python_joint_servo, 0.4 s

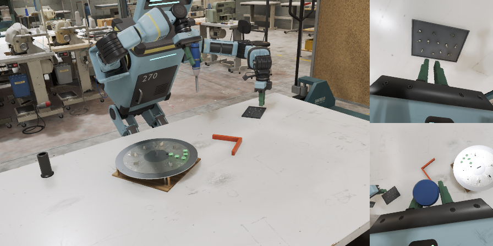R joints 141 29 -76 108 -96 101 -102, 517 -99 348, 50 0 -87, 0 -100 0, 34. L joints 110 48 -82 90 -97 90 -119, 567 299 62, 0 0 -100, -34 94 0, 14. Torso joints 349. Base. Camera 1489 -1026 645, -69 60 -39, 67 74 -6
right.servo_j([2.466, 0.504, -1.331, 1.882, -1.668, 1.767, -1.787])
right.gripper.move(0.034)
left.servo_j([1.920, 0.838, -1.432, 1.567, -1.702, 1.566, -2.073])
left.gripper.move(0.014)
torso.move(0.349)
base.move(0.000, 0.000, 0.000)

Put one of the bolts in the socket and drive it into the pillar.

right.servo_j([2.468, 0.504, -1.330, 1.882, -1.667, 1.769, -1.786])
right.gripper.move(0.000)
left.servo_j([1.910, 0.859, -1.428, 1.591, -1.705, 1.564, -1.983])
left.gripper.move(0.010)
